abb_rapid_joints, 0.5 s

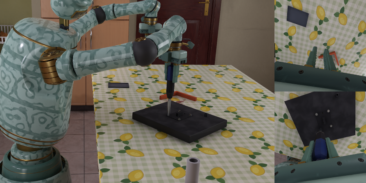R joints 123 22 -89 83 -119 122 -15, 576 -97 199, 0 0 -100, 57 -82 0, 31. L joints 139 55 -107 83 151 -125 -17, 569 380 232, 0 0 -100, 100 4 0, 20. Torso joints 164. Base. Camera 211 -1537 617, 15 94 -31, 99 -14 4
T_ROB_R: MoveAbsJ [122.5,22.5,-88.9,83.1,-118.9,121.8,-14.8], vmax, fine, tool0;
T_ROB_R: g_MoveTo 31.4;
T_ROB_L: MoveAbsJ [138.9,54.8,-107.5,82.6,150.6,-125.5,-17.2], vmax, fine, tool0;
T_ROB_L: g_MoveTo 19.8;
Set_torso [164.1];
Set_base [0.0,0.0,0.0];

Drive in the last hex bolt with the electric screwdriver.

T_ROB_R: MoveAbsJ [124.8,22.2,-89.1,82.1,-118.0,123.4,-16.2], vmax, fine, tool0;
T_ROB_R: g_MoveTo 21.3;
T_ROB_L: MoveAbsJ [139.1,55.0,-107.5,82.9,150.7,-125.5,-17.0], vmax, fine, tool0;
